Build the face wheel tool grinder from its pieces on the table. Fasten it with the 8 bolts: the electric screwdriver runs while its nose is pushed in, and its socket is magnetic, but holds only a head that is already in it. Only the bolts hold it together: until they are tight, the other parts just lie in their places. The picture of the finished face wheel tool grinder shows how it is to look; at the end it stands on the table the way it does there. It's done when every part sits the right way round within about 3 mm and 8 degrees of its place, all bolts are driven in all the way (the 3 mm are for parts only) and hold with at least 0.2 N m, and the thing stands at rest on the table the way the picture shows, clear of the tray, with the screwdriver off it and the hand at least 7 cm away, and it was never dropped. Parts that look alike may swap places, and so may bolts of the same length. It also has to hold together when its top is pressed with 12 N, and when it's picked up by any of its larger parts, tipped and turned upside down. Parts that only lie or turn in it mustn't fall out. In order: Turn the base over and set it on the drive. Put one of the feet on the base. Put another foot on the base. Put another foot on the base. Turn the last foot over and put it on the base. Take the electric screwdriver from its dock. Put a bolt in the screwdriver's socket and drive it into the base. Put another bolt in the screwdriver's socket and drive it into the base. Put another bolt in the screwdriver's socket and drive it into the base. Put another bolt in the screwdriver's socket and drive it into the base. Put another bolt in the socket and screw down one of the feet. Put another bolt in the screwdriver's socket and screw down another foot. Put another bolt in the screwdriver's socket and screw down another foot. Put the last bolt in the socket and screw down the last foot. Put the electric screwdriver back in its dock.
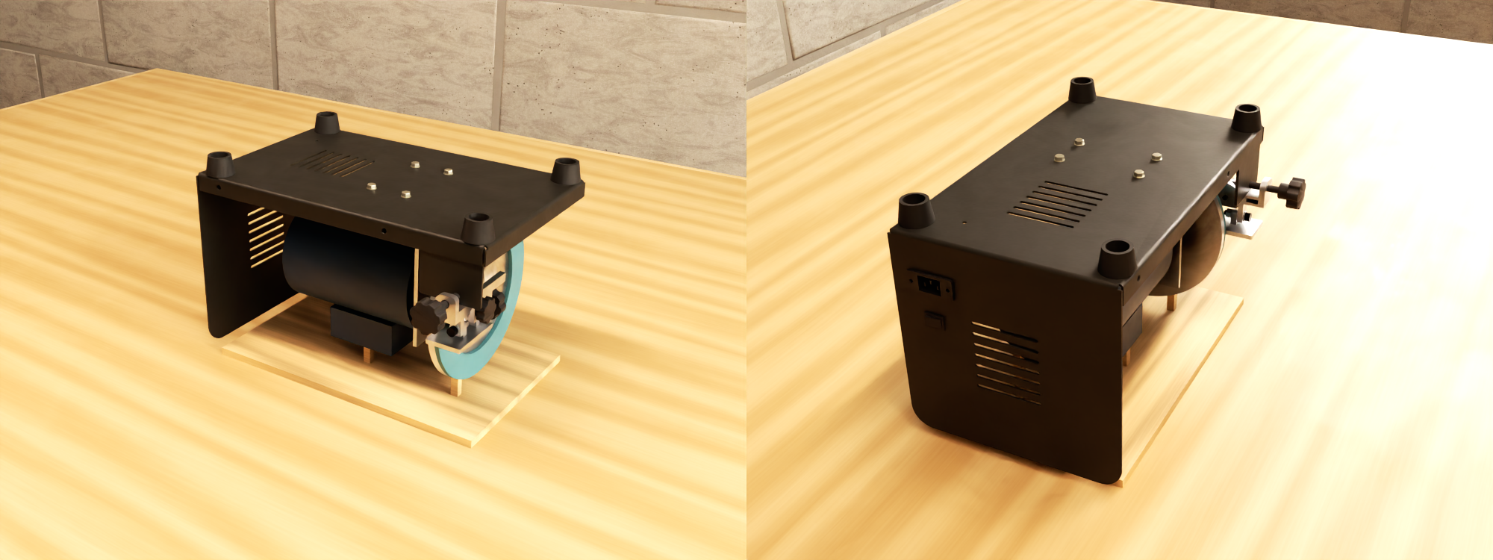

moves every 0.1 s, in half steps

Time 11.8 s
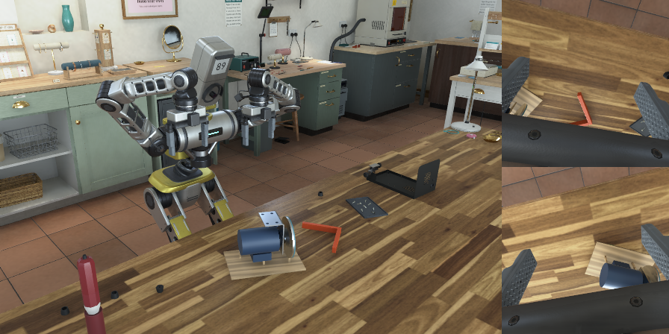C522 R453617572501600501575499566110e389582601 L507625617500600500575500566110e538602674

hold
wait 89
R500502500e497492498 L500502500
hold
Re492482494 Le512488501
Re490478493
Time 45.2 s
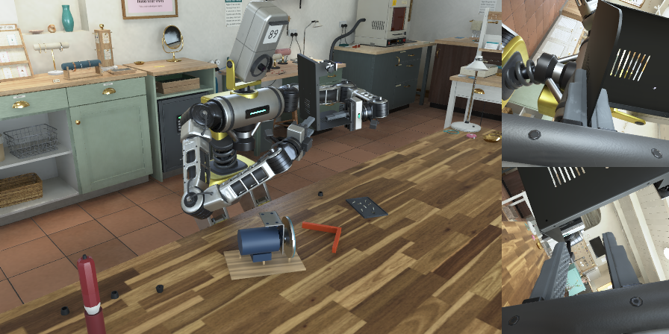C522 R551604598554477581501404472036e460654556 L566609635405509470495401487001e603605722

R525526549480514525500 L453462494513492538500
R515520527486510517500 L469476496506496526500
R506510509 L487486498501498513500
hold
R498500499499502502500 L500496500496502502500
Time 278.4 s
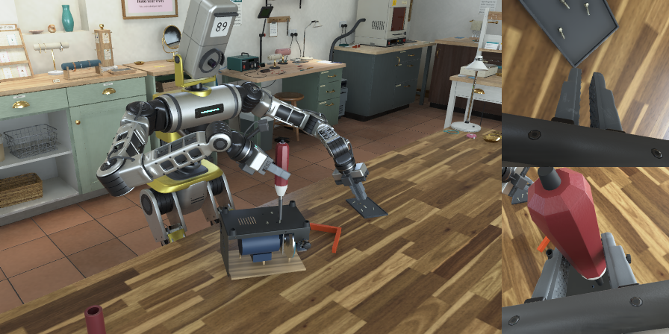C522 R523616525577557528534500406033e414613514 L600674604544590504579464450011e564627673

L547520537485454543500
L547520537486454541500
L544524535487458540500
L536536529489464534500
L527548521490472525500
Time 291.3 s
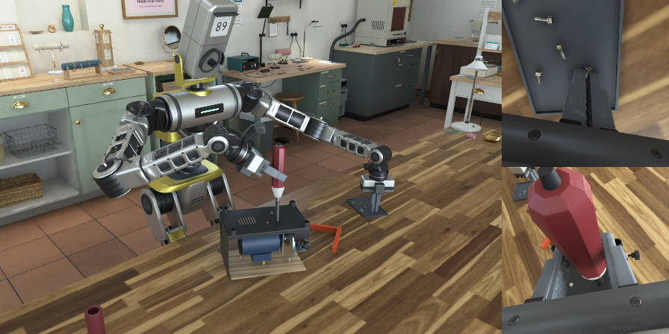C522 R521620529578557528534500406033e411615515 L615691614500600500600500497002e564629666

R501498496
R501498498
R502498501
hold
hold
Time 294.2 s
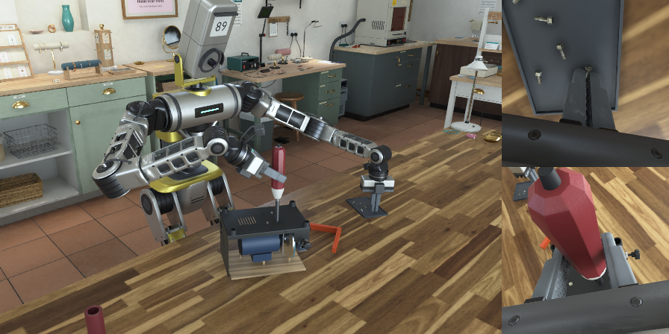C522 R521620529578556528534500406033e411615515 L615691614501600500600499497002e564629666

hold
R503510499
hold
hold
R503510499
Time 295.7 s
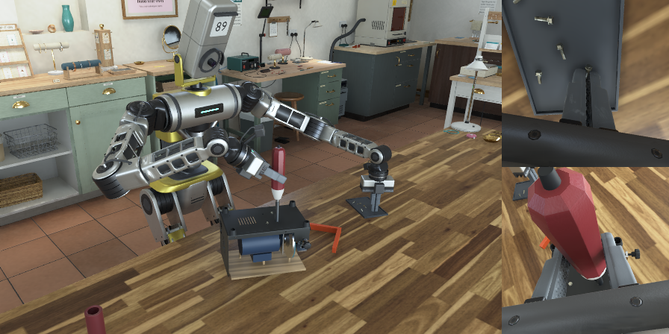C522 R521621529578556528534500406033e411616515 L614691614500600500600500497002e564629666

hold
hold
L498494499500498500500
R503510499 L495470494499494504500
L487448487499486509500
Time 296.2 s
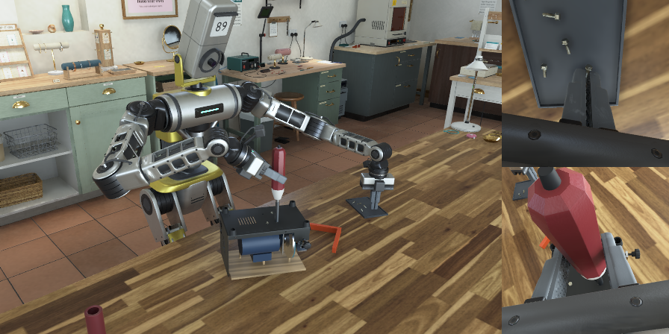C522 R521621529578557528534500406033e411616515 L614687613499600499600501500002e564628666

R500510500 L468454469495470521500
L450474453492454533500
R503512499 L441488445493448539500
L441492445495446540500
L442490443493446542500
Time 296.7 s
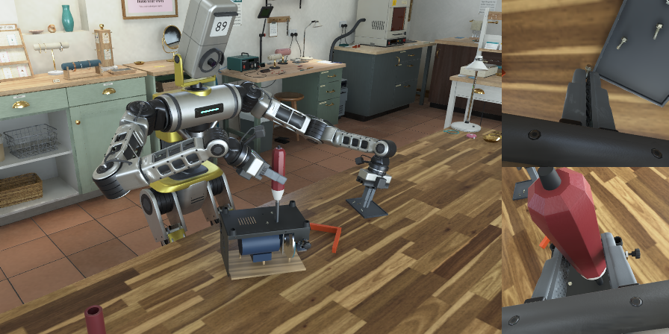C522 R521621529578556528534500406033e411616515 L600681601471595487586532541002e564629659

R500510500 L442488446493446542500
L440484447496446541500
L438480448501448542500
R503512499 L441476452504450547500e490516493
L446474456506452548500
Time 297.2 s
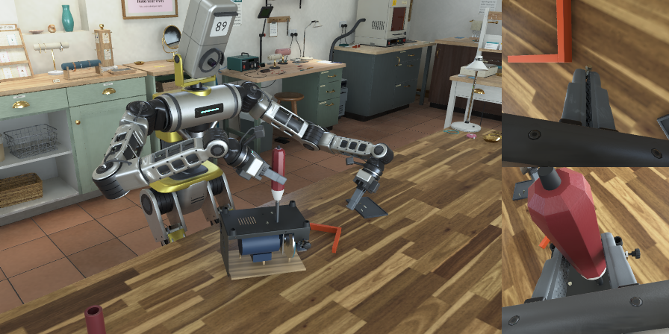C522 R521622529578556528534500406033e411616515 L584676588447578467539557572002e561635656

L452474457508454549500
L457476456508454549500
L463476458509456550500
L466474462510458553500
L466470465510462556500
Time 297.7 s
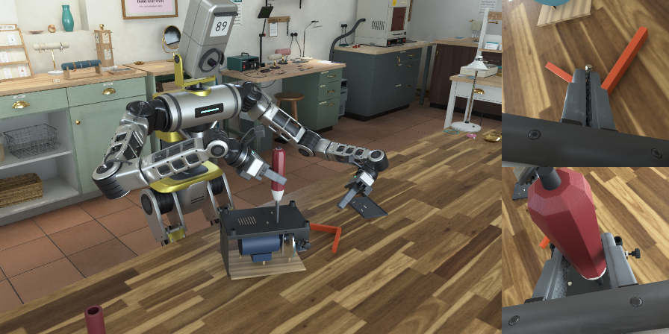C522 R521622529578556528534500406033e411616515 L573668577433553448480554581002e557640654

L467466467510464556500
L467464470512466557500
L466462472511468558500
L467462470511470558500
L468464469511470558500
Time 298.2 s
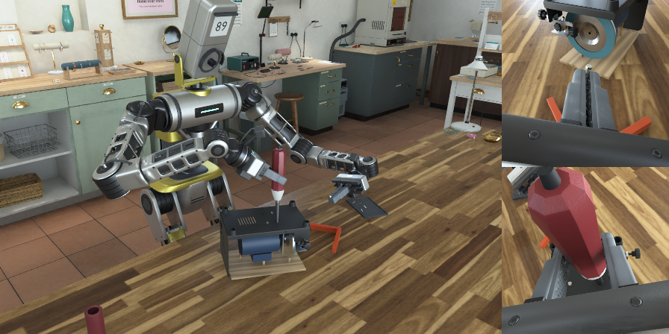C522 R521622529578556528534500406033e411616515 L564658569431523432435523573002e550648655

L464464464510472553500
L461466458508478544500
L466474462505488525500
L475486469502496511500
L488496482501498503500
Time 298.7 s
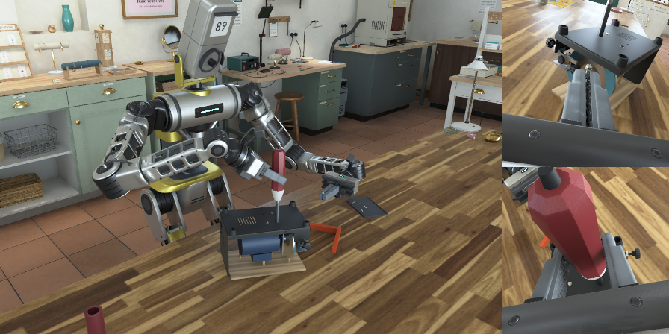C522 R521622529578556528534500406033e411616515 L555652560436509424423499564002e543655656

hold
hold
hold
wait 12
R501502498
R500478500
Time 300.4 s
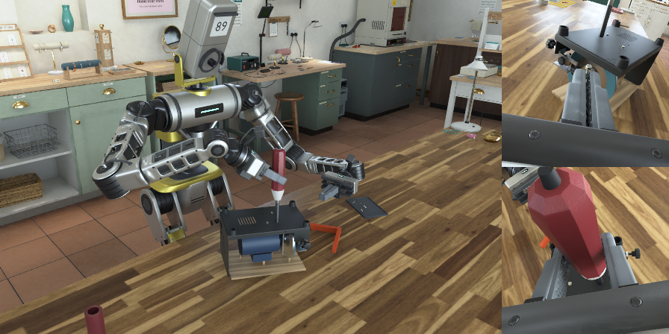C522 R521621529578556528534500406033e411616515 L555652560437509423423500564002e542655655

R508456506
R531442519e542468492
R554448534
R570464546
R576472552
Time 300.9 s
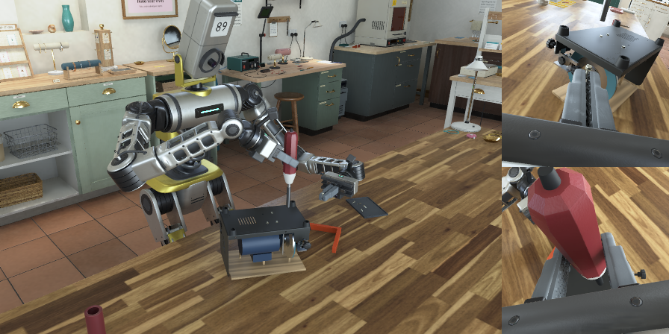C522 R531611535577557528534500406033e424610514 L556652560437509423423500564002e542655655

R576478559
R576482562
R575488564
R571492563
R566496560
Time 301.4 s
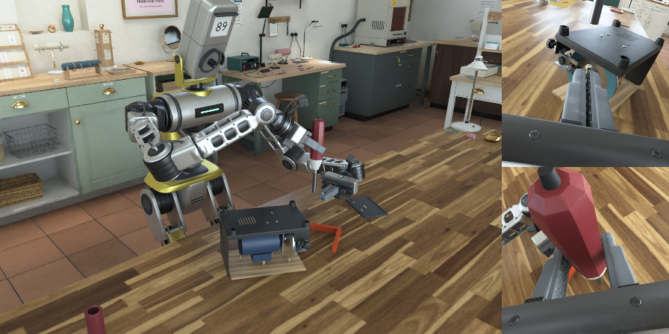C522 R551607551577557528534500406033e445605520 L555652560437509423423500564002e542655655

R555502550
R532514531
R513518513
R501512503
hold
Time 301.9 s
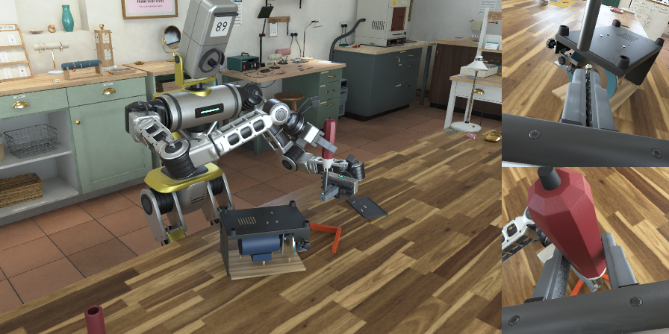C522 R559610559577557528534500406033e453605524 L555652560437509423423500564002e542655655

hold
hold
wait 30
R497502505
R495506511
R495510511
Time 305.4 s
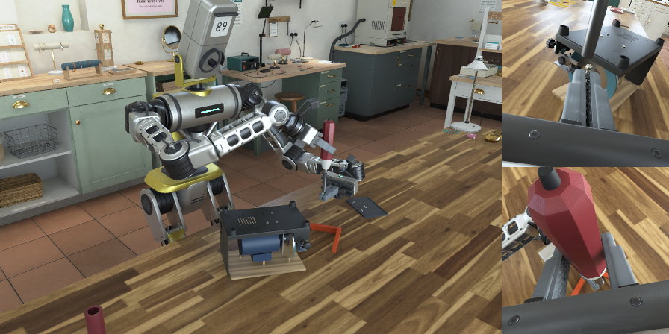C522 R559611560577557528534500406033e453606524 L555652560437509423423500564002e542655655

R495508507
R498504503 L499498502
R499502502
R499502502
hold
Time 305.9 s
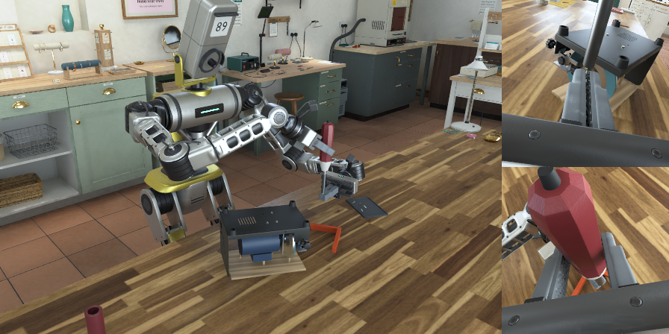C522 R558613561577557528534500406033e452607524 L555652560437509423423500564002e542655656

R500500500
hold
R502502501
R499502502
hold
R498502499
R498504499
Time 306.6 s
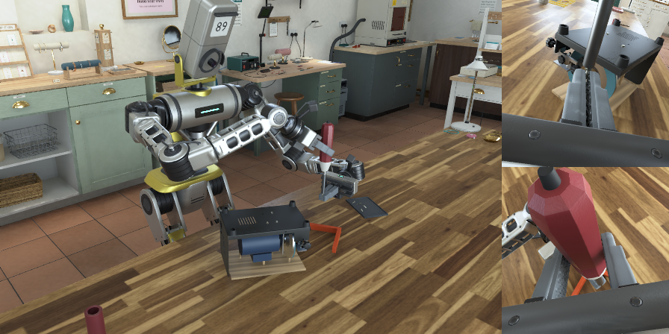C522 R558613561577557528534500406033e452607524 L555652560437509423423500564002e542655656

R500506500
R500508500
R502510501
hold
R499508502
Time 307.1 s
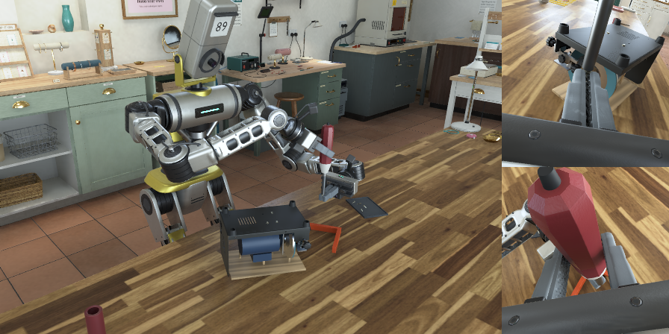C522 R558615561577557528534500406033e452608524 L555652560437510423423500564002e542655656

R501506503
R502506501
R502506501
hold
hold
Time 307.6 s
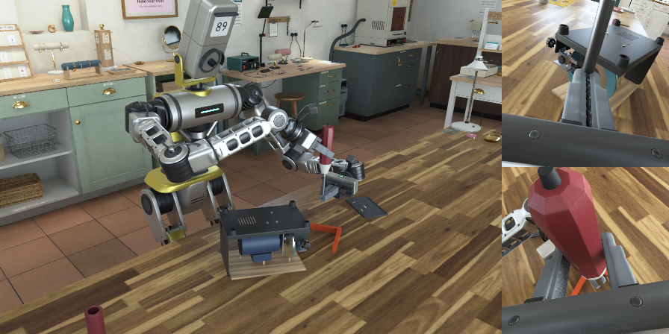C522 R558615561577557528534500406033e452608524 L555652560437509423423500564002e542655656

R502506501
hold
hold
R500498500
R500492500
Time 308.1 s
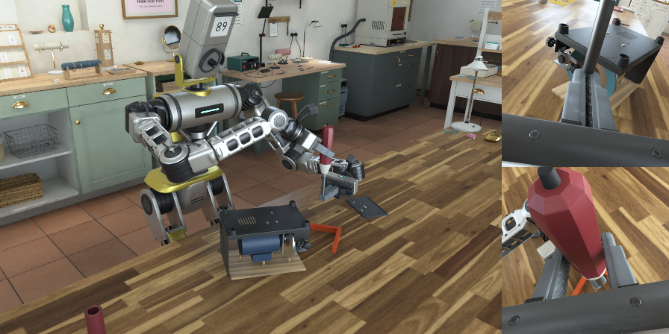C522 R559615561577557528534500406033e452608524 L555652560436509423423500564003e543655656

hold
R500498500
L500500500
hold
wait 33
L500500500500500500515
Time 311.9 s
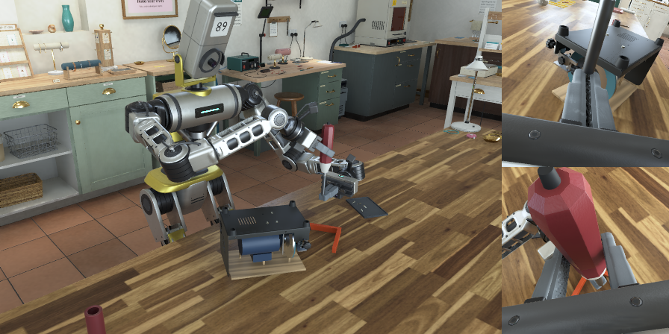C522 R559614561577557528534500406033e452608524 L555652560437509423423500564002e542655655

hold
hold
hold
L502502504
L519506522501502496500
R497496498 L536512544499504487500
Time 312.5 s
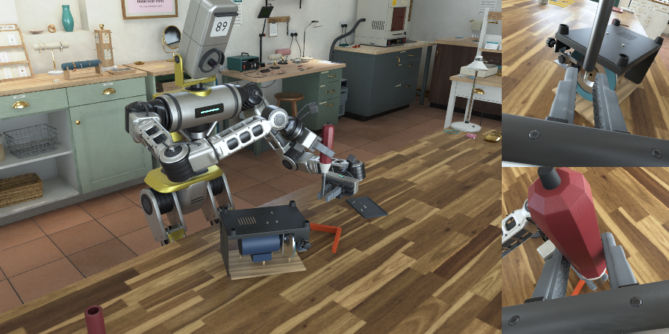C522 R559615561577557528534500406033e452608524 L557652562436510424423501564017e543655656

R481486489 L543520551497510466500
R458476476 L539530546496514446500
R431476463 L536534539495518436500
R412486455 L536534539495520436500
R403492451 L538534540497522437500
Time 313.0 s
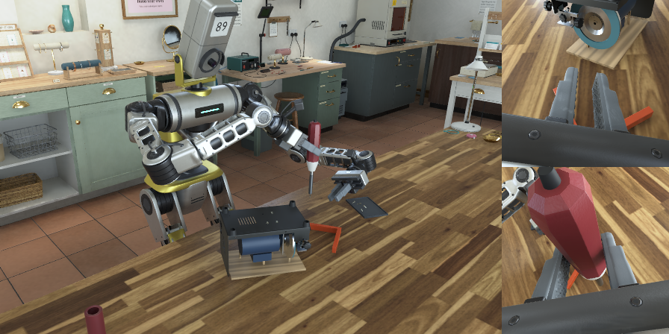C522 R545611554578557528534500406033e440608518 L568660573437536431441535572017e550648661

R401494449 L539534542497524437497
R401496449 L542534545499528438500
R402498448 L543532547500530440497
R410506451 L545530548502534441497
R422514459 L547528549503536442500
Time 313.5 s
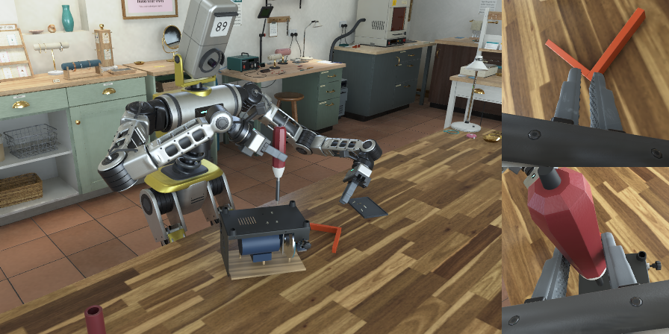C522 R520610540578557528534500406033e413610513 L579669585450567445489558581011e556642666

R449526475 L547526552506540446500
R478530490 L548526554511542449500
R497522498 L551524557513544453500
L553518558514548454500
R500498500498500499500 L553516561518550456500
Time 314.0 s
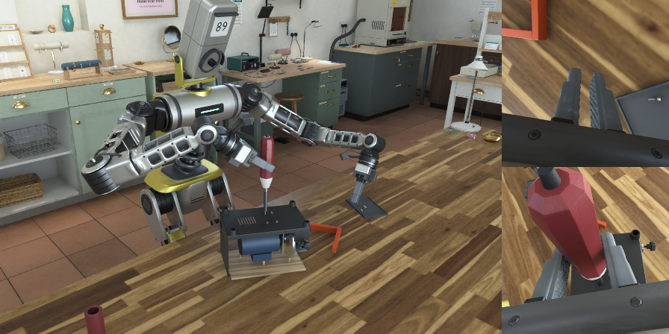C522 R513616537577557528534500406033e405612515 L592675600470590468546543578011e560635670

L553514561520552460500
L554514563522552464500
L552516562524550465500
L546528553520544470500
L537542542517536475500
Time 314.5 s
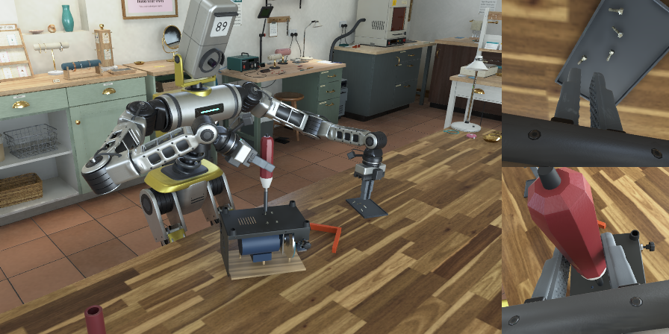C522 R513616537578557527534499406033e405612515 L606680615494600495585508551011e563629673

L519548525510520485500
L506540509503508495500
L502522501
L500508500
hold
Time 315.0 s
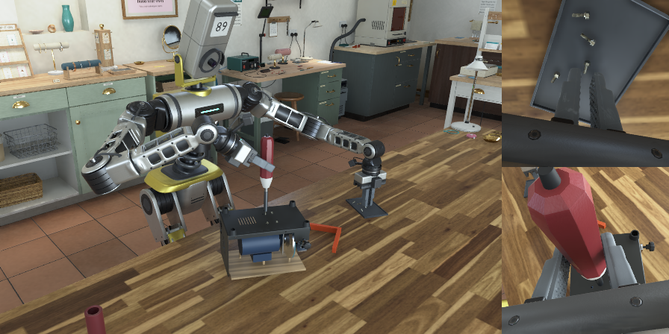C522 R513616537578557527534499406033e405612515 L609688619500600500590500543011e562631674

hold
hold
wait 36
R495498507 L500504500
R490498518 L500512500501498498500
R490500522 L498516499
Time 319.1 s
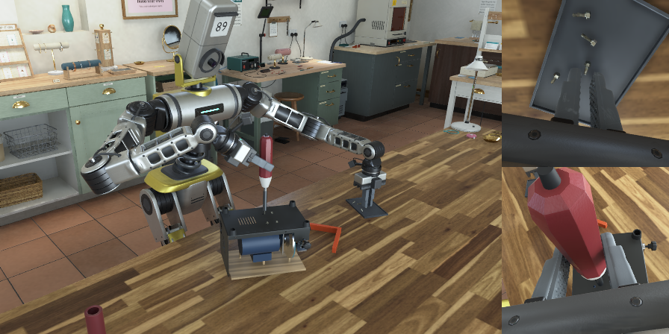C522 R512616539578557527534499406033e404612515 L609689619500600500590500544011e562631674

R493504517 L498514499
R496506509 L501510498
R497506505 L502504501500500500497
R499504502 L500502500500500500507
R500502500 L502502501500498500497
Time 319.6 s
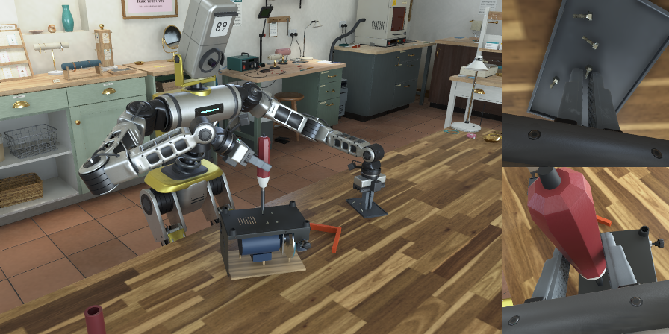C522 R511618541578557527534499406033e403613515 L609691618500600500590500544008e561632673

R500500500 L500502500500500500497
L500502500500500500500
hold
L500502500500500500507
L500502500500500500497
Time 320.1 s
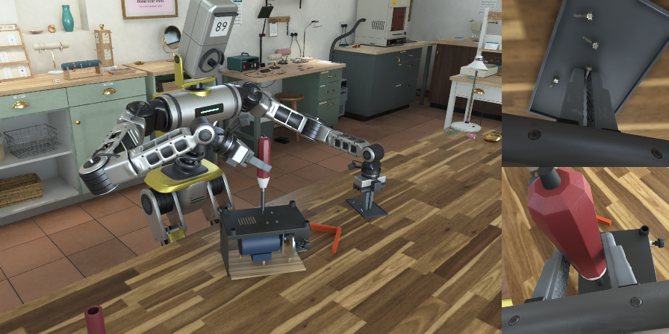C522 R511618541578557527534499406033e403613515 L609691618500600500590500544004e561632673

R501498498
R503498499
R501500503
hold
R497500501 L502502501500500500507
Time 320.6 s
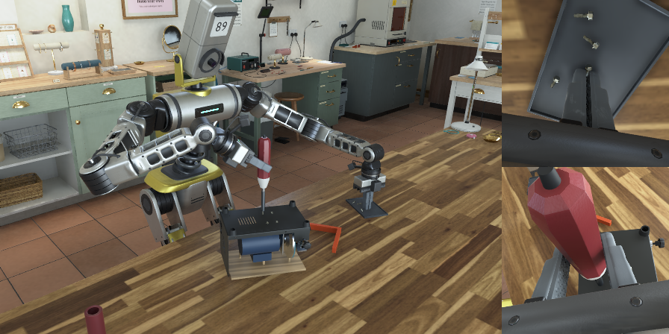C522 R511618541578557527534499406033e403613515 L609691618500600500590500544002e561632673

hold
hold
R501500498
hold
R500500500
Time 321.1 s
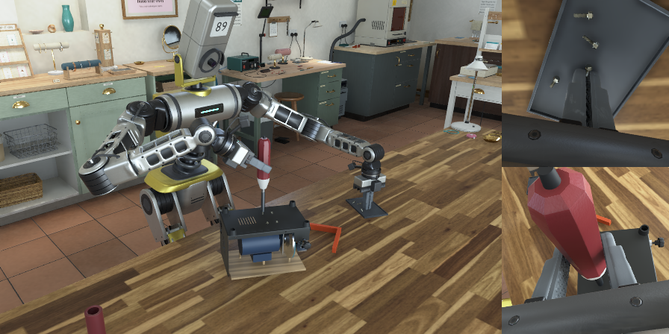C522 R511619541578557527534499406033e403613515 L609691618500600500590500544002e561632673

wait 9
R502500501
R501502503
R499504502
hold
hold
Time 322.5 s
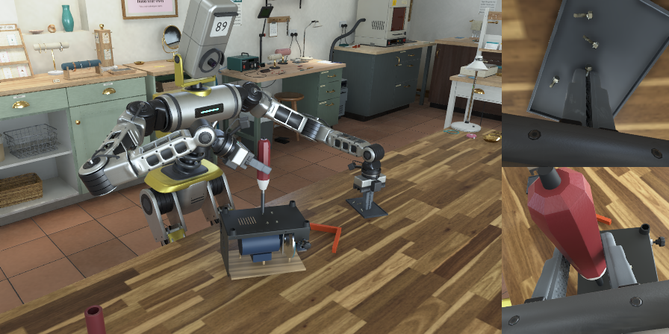C522 R511619541578557527534499406033e402614515 L609691618500600500590500544002e561632673

R501498498
hold
R502498501
R501498503e498494499
R498498503
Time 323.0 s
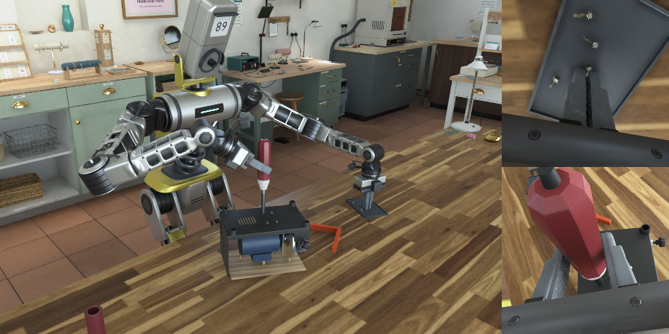C522 R511619541578557527534499406033e402613515 L609691618500600500590500544002e561632673

R497498498
R499500497
R503500499
R503498502
R501500503
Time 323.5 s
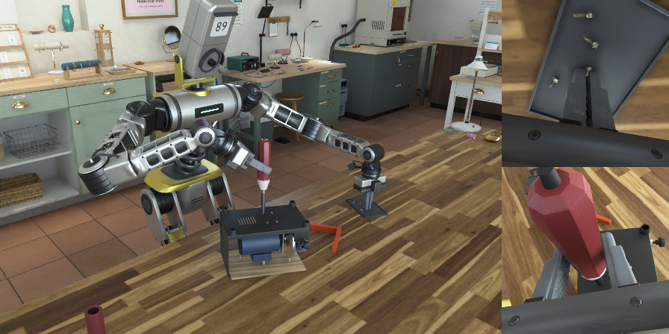C522 R512619541578557527534499406033e402613515 L609691618500600500590500544002e561632673

R496500502
R497500498
R501498496
R501498498
hold
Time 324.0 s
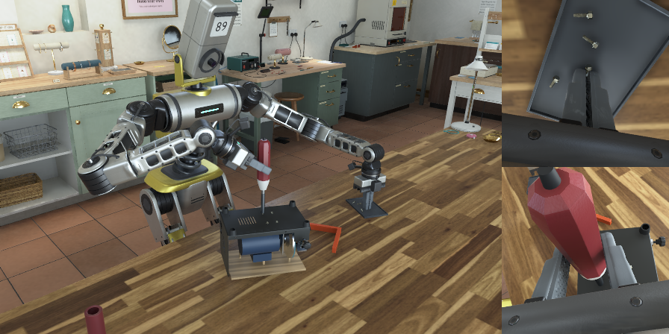C522 R511620541578557528534500406033e402613515 L609691618500600500590500544002e561632673

hold
hold
R500498500
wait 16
R500502500
R500506500
R500510500
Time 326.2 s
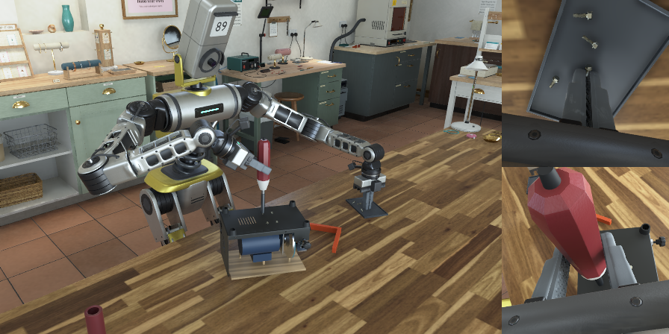C522 R511620541578556528534499406033e402613515 L609691618500600500590500544002e561632673

R500514500 L500502500
hold
R500510500
hold
R503512499
